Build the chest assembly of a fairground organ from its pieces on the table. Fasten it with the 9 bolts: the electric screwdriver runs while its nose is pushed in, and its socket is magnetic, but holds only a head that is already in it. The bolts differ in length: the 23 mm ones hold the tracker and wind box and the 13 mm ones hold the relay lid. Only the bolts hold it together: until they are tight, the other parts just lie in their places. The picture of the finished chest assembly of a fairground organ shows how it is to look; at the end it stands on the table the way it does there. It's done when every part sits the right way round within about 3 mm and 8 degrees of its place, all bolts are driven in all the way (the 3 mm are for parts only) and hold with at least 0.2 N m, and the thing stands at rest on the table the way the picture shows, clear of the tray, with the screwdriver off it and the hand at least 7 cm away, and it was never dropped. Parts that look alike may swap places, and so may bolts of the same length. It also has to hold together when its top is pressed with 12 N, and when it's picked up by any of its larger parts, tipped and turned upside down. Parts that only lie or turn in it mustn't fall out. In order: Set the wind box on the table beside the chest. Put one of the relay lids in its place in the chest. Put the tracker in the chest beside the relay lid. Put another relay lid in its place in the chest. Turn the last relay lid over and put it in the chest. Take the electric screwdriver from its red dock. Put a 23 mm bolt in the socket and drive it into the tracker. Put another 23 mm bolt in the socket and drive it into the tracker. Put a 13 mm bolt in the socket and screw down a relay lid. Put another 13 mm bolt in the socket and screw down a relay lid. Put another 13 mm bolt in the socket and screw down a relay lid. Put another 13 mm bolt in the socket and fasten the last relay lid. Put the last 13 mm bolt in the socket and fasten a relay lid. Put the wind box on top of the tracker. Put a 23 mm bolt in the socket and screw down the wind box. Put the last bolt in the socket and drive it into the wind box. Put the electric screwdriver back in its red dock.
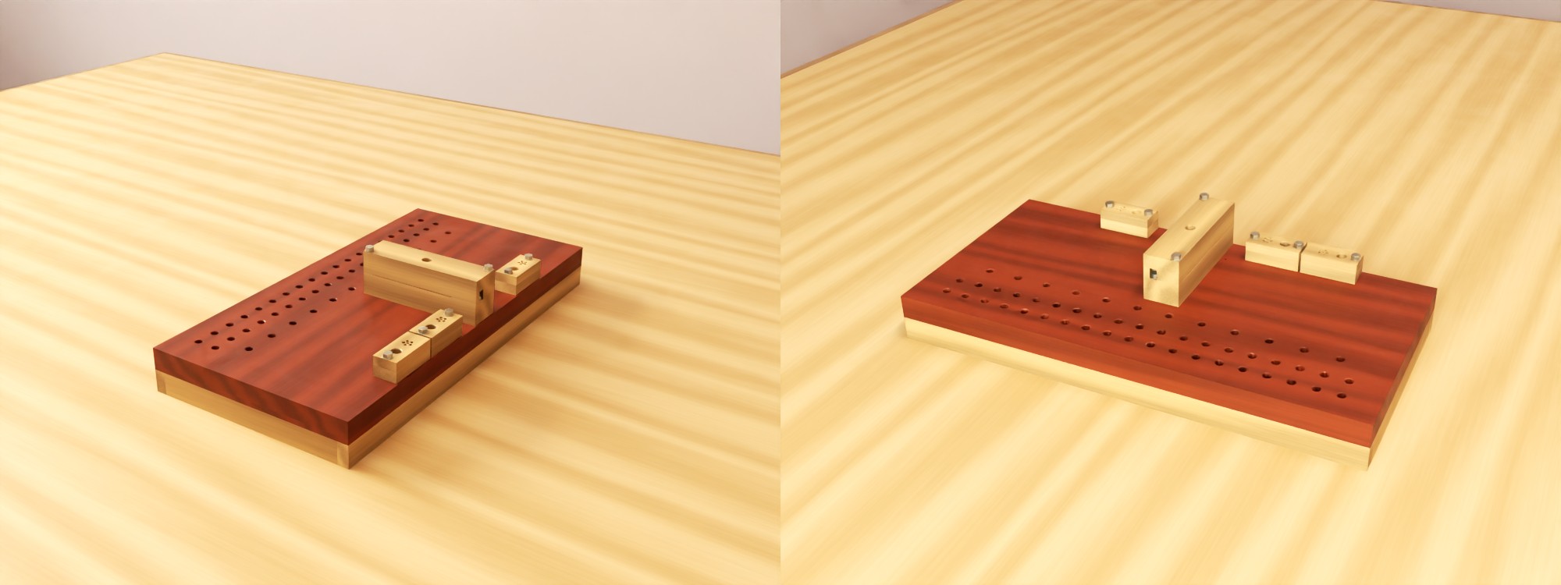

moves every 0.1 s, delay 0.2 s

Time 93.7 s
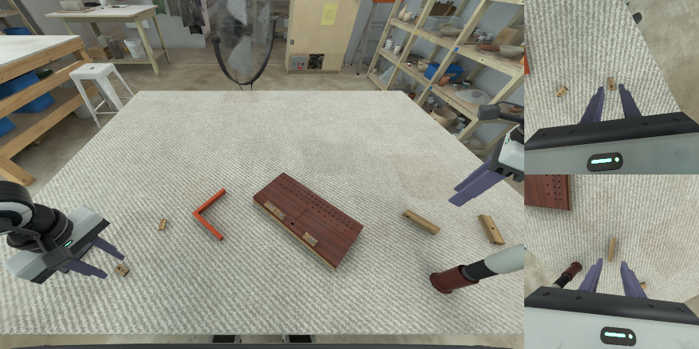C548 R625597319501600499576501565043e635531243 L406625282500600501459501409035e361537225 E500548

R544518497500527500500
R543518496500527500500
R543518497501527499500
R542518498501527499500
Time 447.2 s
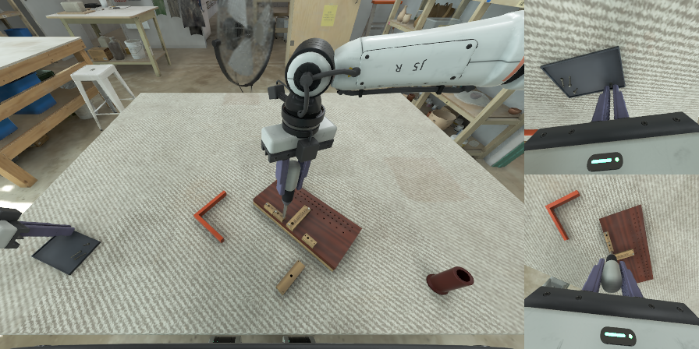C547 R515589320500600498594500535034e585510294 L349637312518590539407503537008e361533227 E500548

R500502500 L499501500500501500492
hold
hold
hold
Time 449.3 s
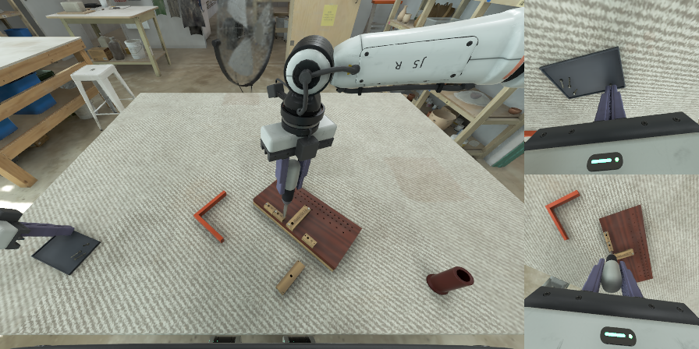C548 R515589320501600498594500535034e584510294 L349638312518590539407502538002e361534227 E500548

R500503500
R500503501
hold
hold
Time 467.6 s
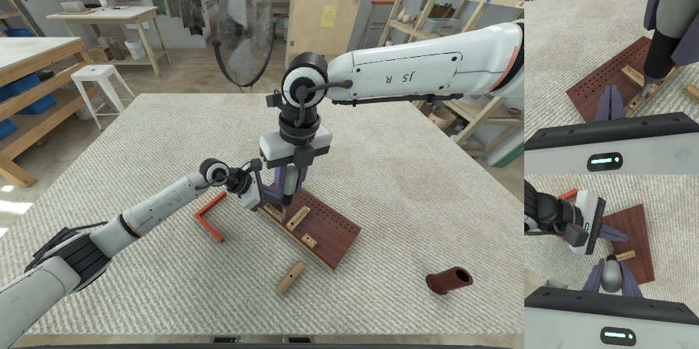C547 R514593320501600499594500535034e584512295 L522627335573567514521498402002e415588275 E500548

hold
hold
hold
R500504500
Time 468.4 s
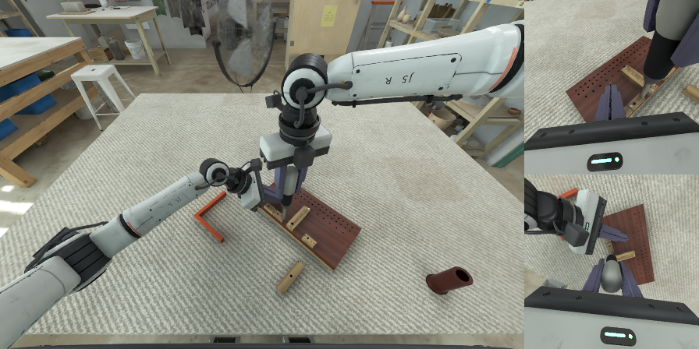C547 R514594320501600499593500536034e584512295 L522627335573567514521498402002e415588275 E500548

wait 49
L499503500
hold
R500502500500499500500 L499500499
R500501500500498500500 L499496499
R500499500500498500500 L500489500
R500496500500498500500 L499485500
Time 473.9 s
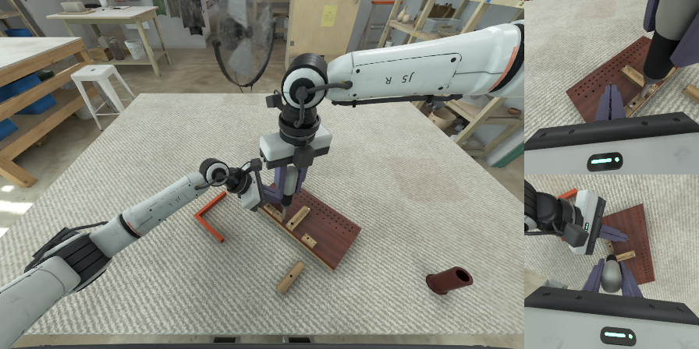C547 R514594320501600498593500536034e584512295 L521627335573567514521498402002e414588275 E500548

R500492500 L494484497500501500500
R500487499500499500500 L488485493
R500483499 L481487487500502500500
R500482499500500501500 L475491483500502501500
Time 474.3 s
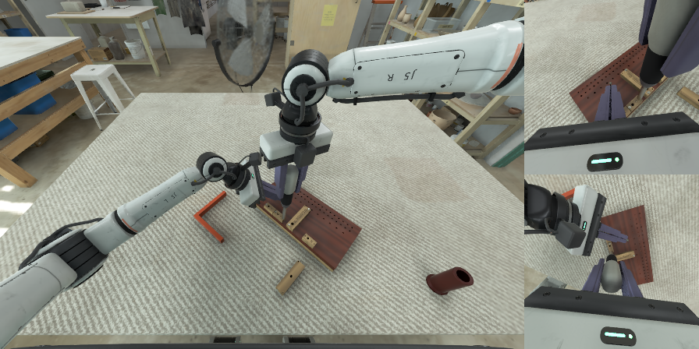C548 R514592319501600498592500538034e584511294 L520622334573567514521498402002e412586276 E500548

R498482498500500505500 L469493480500502501500
R497484496499500509500 L466493477499503501500e470496481
R495486493499501516500 L464493477499504501500
R494487490498502521500 L465494477499504501500
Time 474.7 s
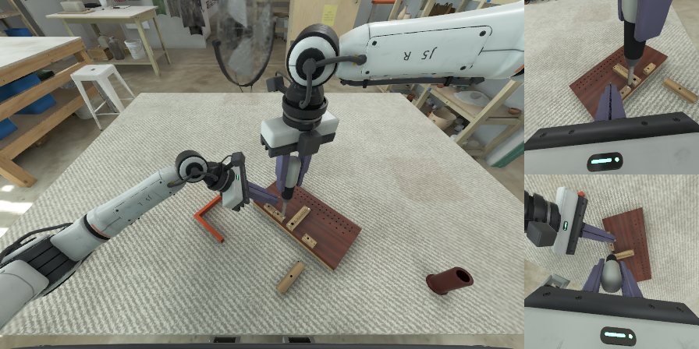C548 R514585319498600498592503539034e586509293 L509617327572568513519498402002e402584271 E500548

R493487488497501525500 L466494476499503501500
R492486487497501527500e543523476 L466493476499503501500
R491489488498501525500 L469494480500503501500
R490494490498501521500 L474495483500503501500
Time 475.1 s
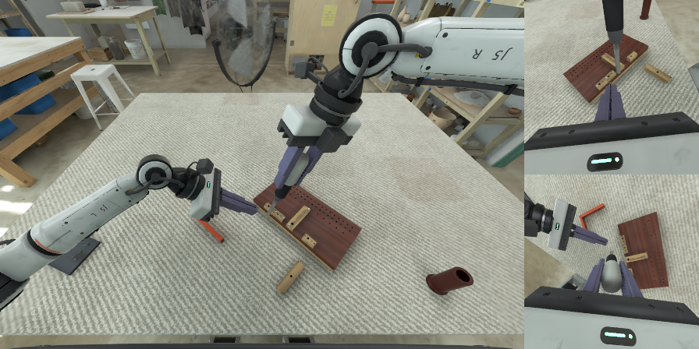C548 R512579315468595496588531537034e602515286 L494614316572569509515498401002e388580261 E500548

R490500493498501515500 L482497488
R490503496499500509500 L489498493
R492505498499500504500 L495499497
R494505498
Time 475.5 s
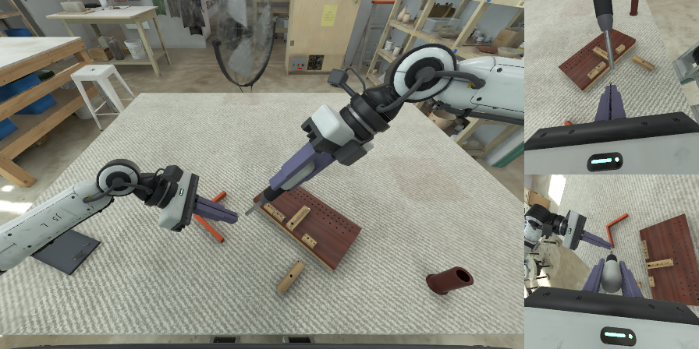C548 R508576311440580494574558534034e615525278 L483612309571570507511498401002e379574253 E500548

R497503499500500501500
L500500500
hold
hold
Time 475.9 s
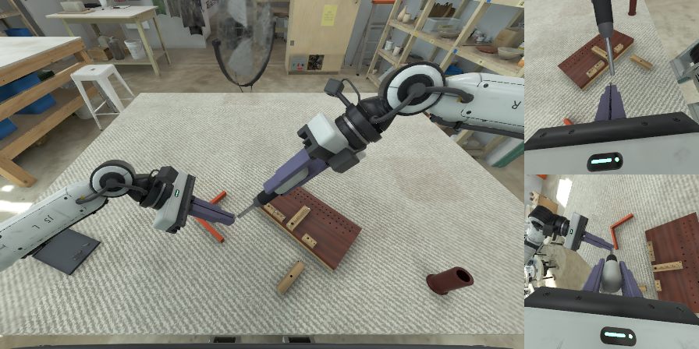C548 R505579310437577493571561533034e615527278 L481611308571570506511498401002e378574252 E500548

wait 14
R499501502
R498502503
R496504504
R495505503
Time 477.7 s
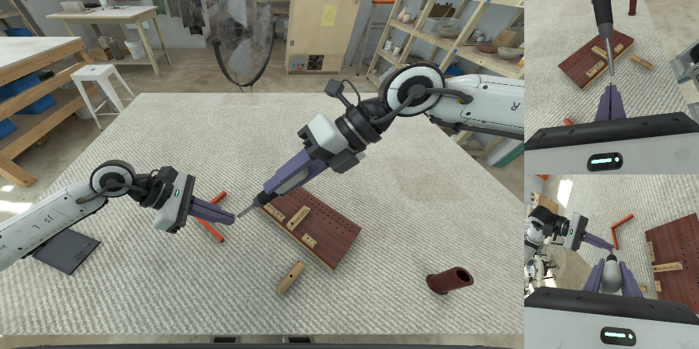C548 R505579310437577493571562534034e615527279 L481611308571570506511498401002e378574252 E500548

R496505502
R497504501 L500499500
R498503501
R498502500
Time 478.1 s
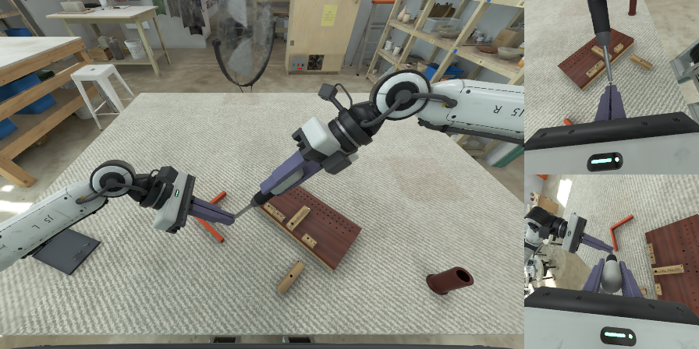C548 R503581311437577493571562534034e613528280 L481611308571570506511498401002e378574252 E500548

hold
hold
hold
hold
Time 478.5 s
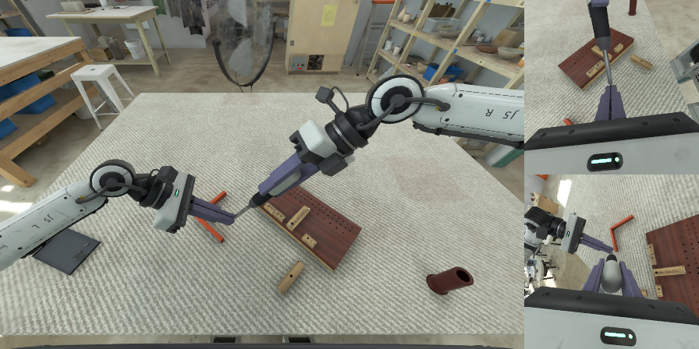C548 R502582311436577493571562533034e612528281 L481611308571570506511498401002e378574252 E500548

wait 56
L500500500500500500514
hold
hold
hold
L500500500
hold
hold
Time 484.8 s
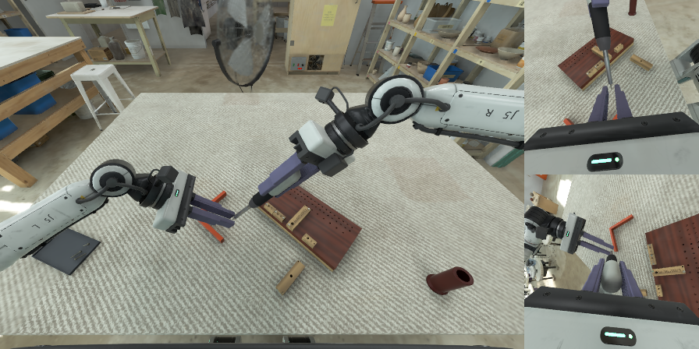C548 R502582312437577493571562533034e612528281 L481611308571570506511498401016e378574252 E500548

R500498500 L499500500
R501498500 L498498500
R502496500 L496496499
R503495500 L495494499
R506495500500500498500 L491494499500500501500
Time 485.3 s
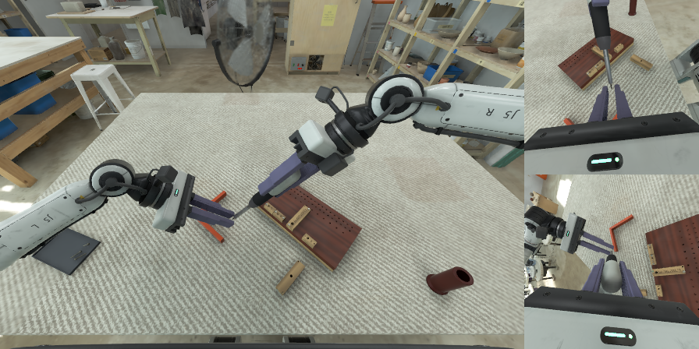C548 R502582312437577493571562534034e612528281 L481611308571570506511498401016e378573252 E500548

R510495499501500496500 L487494500
R516497497501500490500 L481496499499500503500
R523500494501500483500 L472500498498499506500
R529502493501500478500e489472504 L464504498498498507500
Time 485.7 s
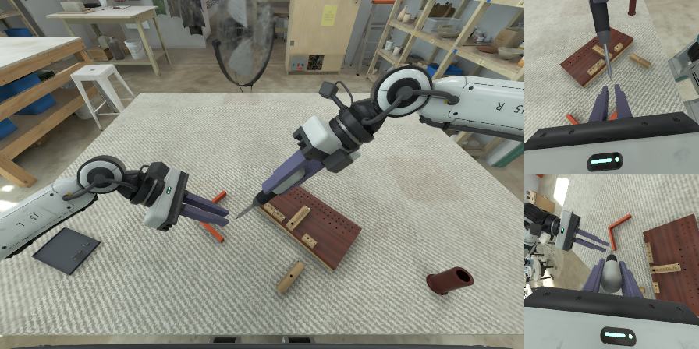C548 R505580311439579494573559534034e613526280 L477608308570571507511498401016e375571250 E500548

R533503491502500473500 L457508497497498509500
R534504491502500472500 L453509496497498510500
R532506492502500474500 L452508497497497510503
R526508494501500480500 L451508498497497511500
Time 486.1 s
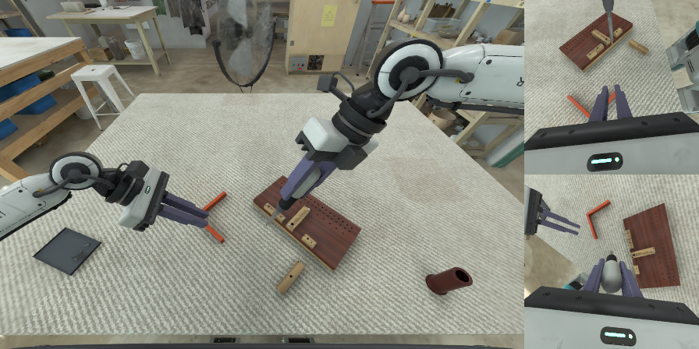C548 R517582309468595496588532535034e609516282 L462611307562578506514496401016e370564246 E500548

R518509495501500487500 L451509497497497511500
R510509497500500493500 L451509496498497510495
R503507499500500497500 L452509495498497510500
R500504500 L451509496498497510500
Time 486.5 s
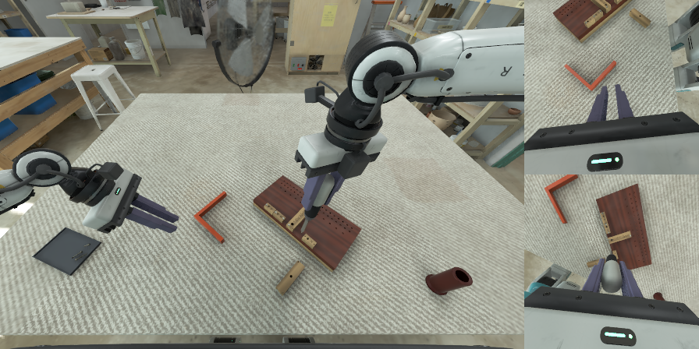C548 R528586306498600499594503535034e602509284 L440615306549587505519494402019e365554239 E500548

L450509496498497511500
L450508496498497511500
L451508496498497510500
L451507497498497510500
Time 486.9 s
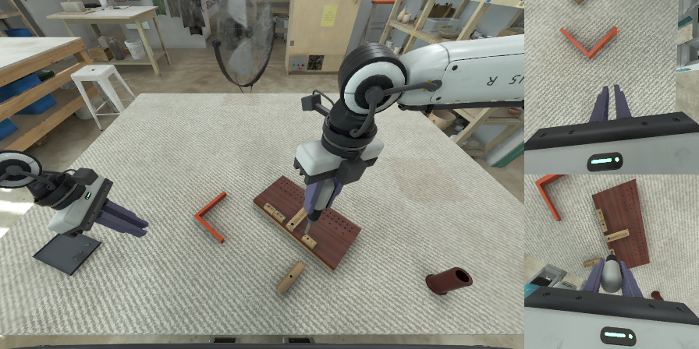C548 R529588306501600499594500535034e601510285 L418619304535593504525495403014e363546233 E500548

L451506498498497511500
L451506497498496511500
L450508497499496511500
L452510496499497510500
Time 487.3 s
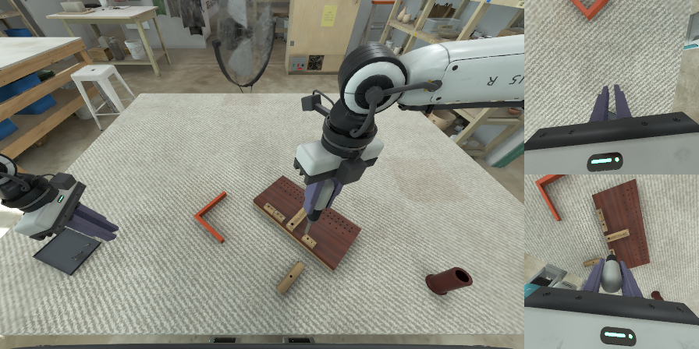C548 R529588306500600499594500535034e601510285 L397623302520598502530496405014e362540230 E500548

L456511496499497510500
L465513497499498508500
L476514498500499506500
L486513498500499504500
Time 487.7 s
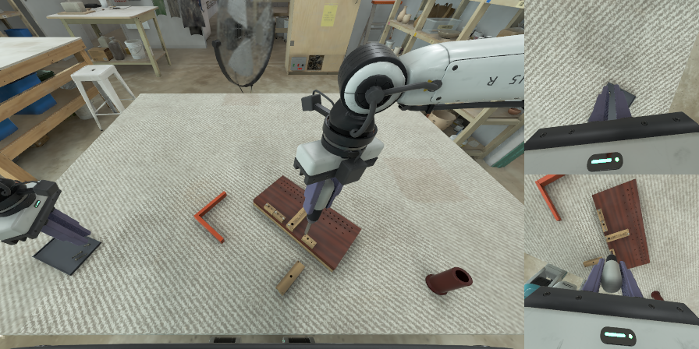C548 R529588306500600499594500535034e601510285 L376627301506600501535499406014e361538229 E500548

L494510499
L499506499
L500502500
hold
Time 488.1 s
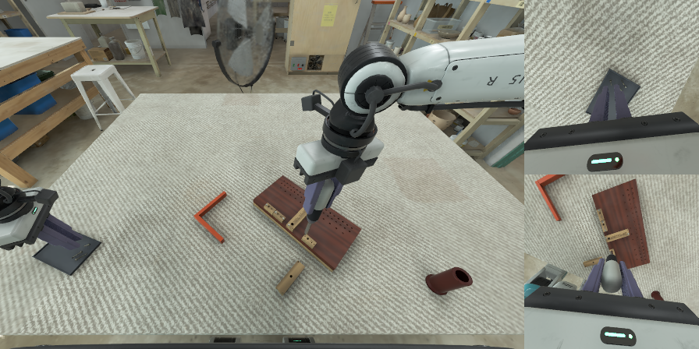C548 R529588306500600499594500535034e601510285 L368633300500600500537500407014e362539229 E500548

hold
L500500500
hold
hold
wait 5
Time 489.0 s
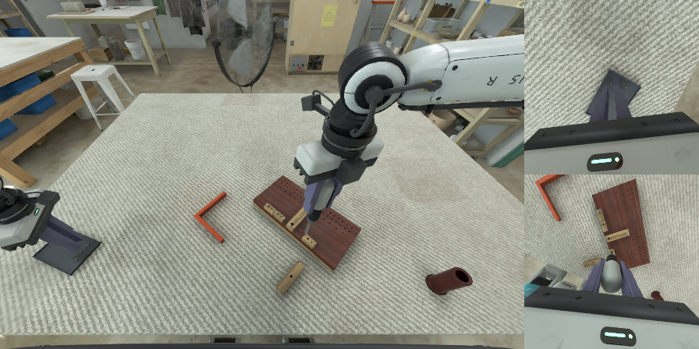C548 R529588306500600499594500535034e601510285 L368633300500600501537501407014e362540229 E500548

hold
hold
hold
hold
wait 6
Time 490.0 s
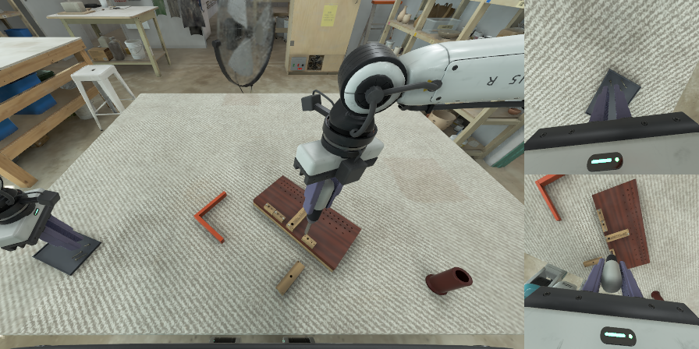C548 R529588306500600499594500535034e601510285 L368633300500600501537501407014e362540229 E500548

hold
hold
hold
hold
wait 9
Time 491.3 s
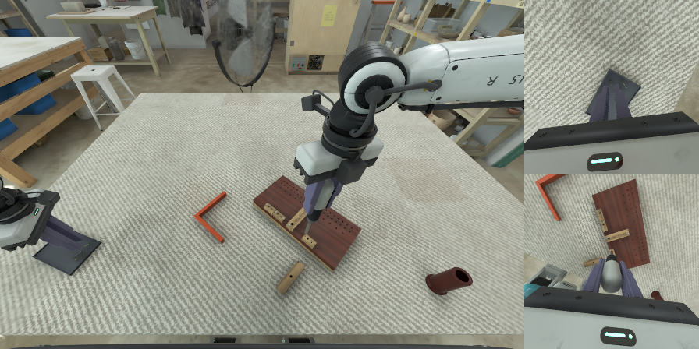C548 R529588306500600499594500535034e601510285 L368633300500600501537501407014e362540229 E500548

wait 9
L500500500500500500495
L500501500
R500500500
L500503500500500500504
R500501500 L500504501
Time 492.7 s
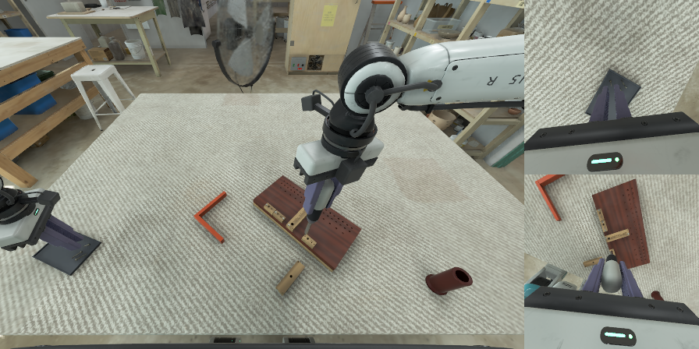C548 R529588306500600499594500535034e601510285 L368633300500600501537501407014e362540229 E500548

R501502500 L500504501
R501504499 L501504500
R501504499 L501505500
R500503500 L501506500500499500500
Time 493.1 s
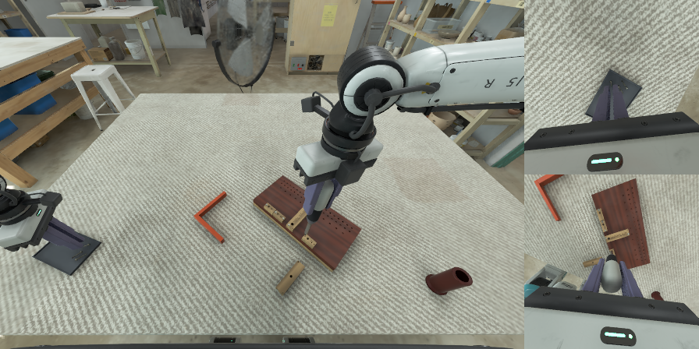C548 R529589306501600499594500535034e601510285 L368635300499600500537501407008e362541230 E500548

R500502500 L500507500
R500502500 L500508500
R500502499 L500507500
L500505500
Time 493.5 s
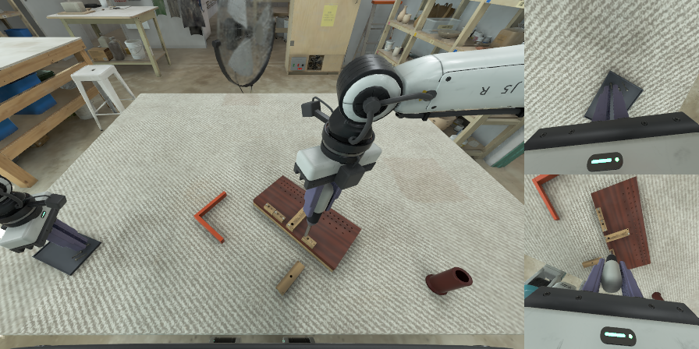C548 R529591306500600499594500535034e601511286 L369637300500600500538501407008e362542230 E500548

hold
R500499500
L500501500500500500492
hold
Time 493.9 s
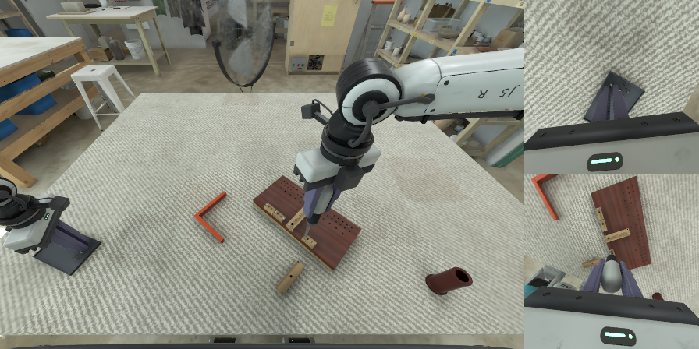C547 R529591305500600499594500535034e601512286 L368639300499600501538501407008e362543231 E500548

hold
hold
hold
hold
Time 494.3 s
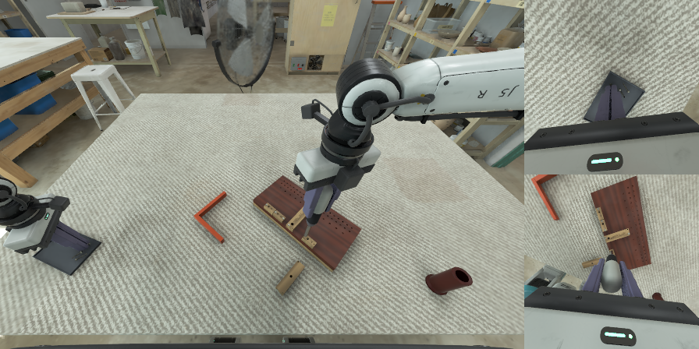C548 R529591305500600499594500535034e601512286 L368639300499600501538501407001e362543231 E500548

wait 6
R500500500
hold
R499501499
R499502499
R500502500
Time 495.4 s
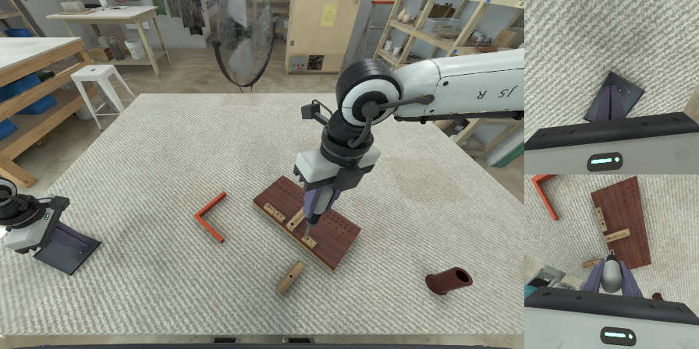C548 R529592306500600499594500535034e601512286 L368639300499600501538501407002e362543231 E500548

R500502500
hold
hold
hold
hold
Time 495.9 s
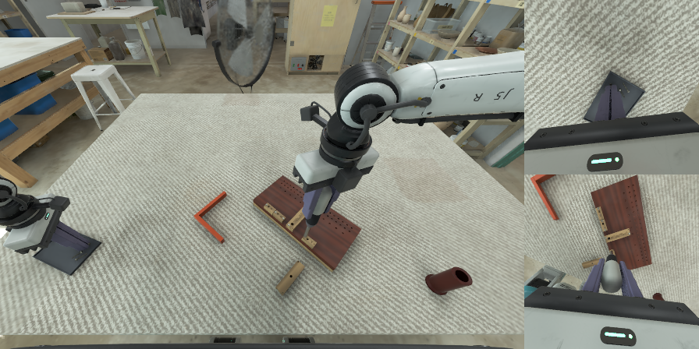C547 R529592305500600499594500535034e601512286 L368639301499600501538501407002e362543231 E500548

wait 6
R500500500
R500499500
R500498500e498496498
hold
R500499500
R500501501
hold
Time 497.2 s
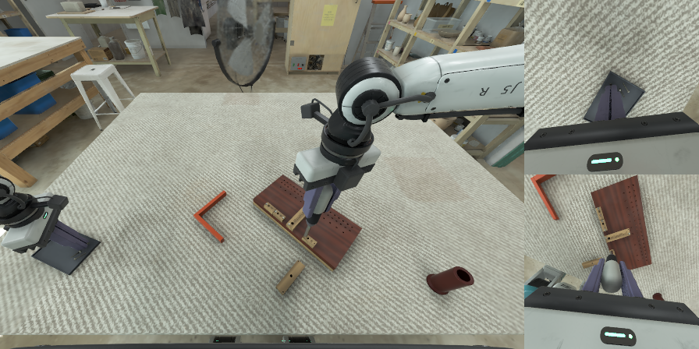C548 R529591305500600499594500535034e601510286 L368638300499600501538501407002e362543230 E500548

R500501500
R500501500500500499500
hold
hold
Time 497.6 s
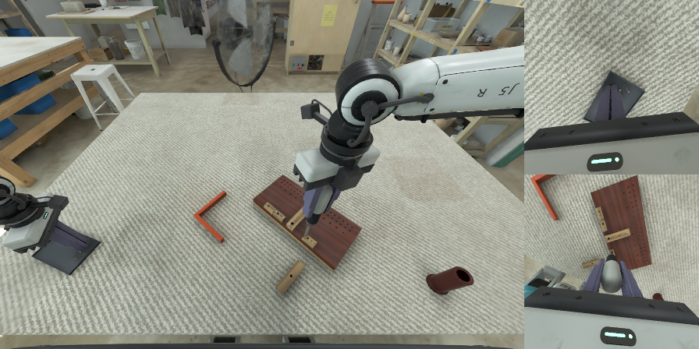C547 R529592306500600499594500535034e601511286 L368638301499600501538501407002e362543230 E500548

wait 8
R501502500 L501499499
R501503500 L501495499
R501504500 L500488500
R500505500 L499480501
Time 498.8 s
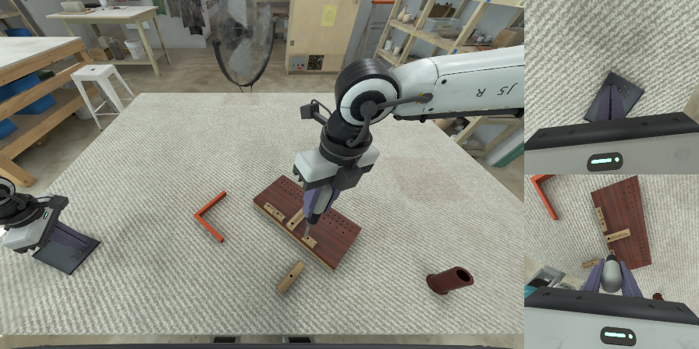C547 R529592306501600499594500535034e600511286 L369638300500600500538501407002e362543230 E500548

L503478501500500499500
R501504500 L510480502500501498500
L521485505501501497500
L534490508501501495500
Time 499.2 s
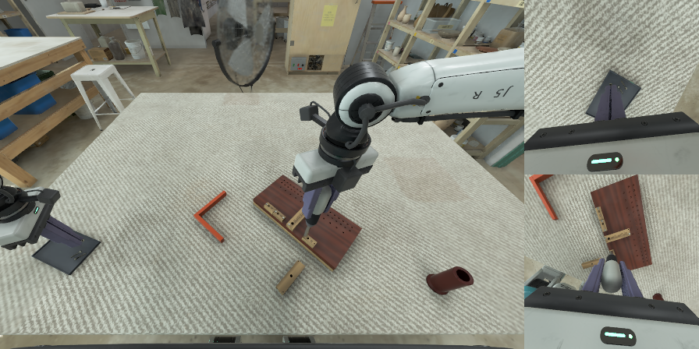C547 R529592306501600499594500535034e600511286 L369631300500600501538501407002e362539229 E500548

L543495510501501493500
L546498511501501492500
L548498510501502492500
R500504500 L549496510502502492500
